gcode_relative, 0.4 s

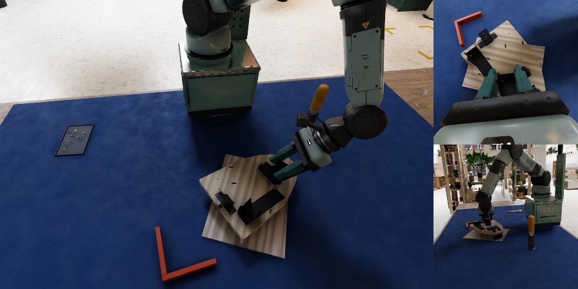R 419 94 140, -6 -66 -75, -100 6 3, 39. Camera 740 -129 633, -65 12 -75, 16 99 2

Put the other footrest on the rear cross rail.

G91 G1 X-15.7 Y-88.0 Z1.7 A-23.6 B0.0 C18.6 S29.0
